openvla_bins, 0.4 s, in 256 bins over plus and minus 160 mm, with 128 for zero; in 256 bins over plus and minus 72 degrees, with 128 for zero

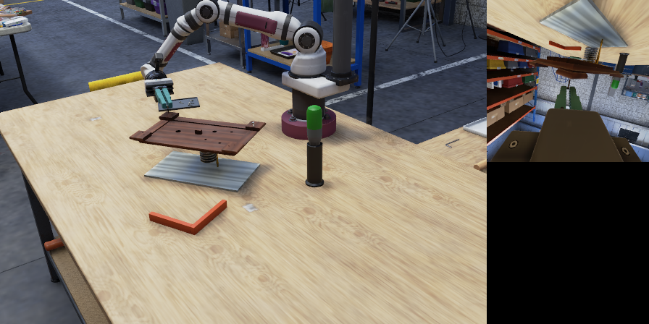R -216 -164 1489, 31 51 -80, 95 -13 29, 6. Camera 667, -6 -89 -45

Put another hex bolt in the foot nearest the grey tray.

126 130 128 128 128 128 0
